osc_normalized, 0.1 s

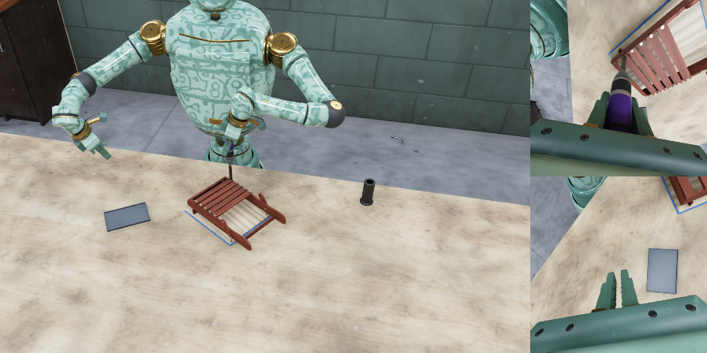R 482 -293 192, -32 27 -91, 65 76 0, 9. L 381 105 204, 4 -35 -93, 100 8 1, 31. Base. Camera 1659 533 1214, -74 -17 -65, -22 98 0

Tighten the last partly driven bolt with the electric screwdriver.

[0.000, 0.000, 0.000, 0.000, 0.000, 0.000, 0.82, 0.000, 0.003, 0.012, 0.005, 0.002, 0.022, 0.99, 0.000, 0.000, 0.000]
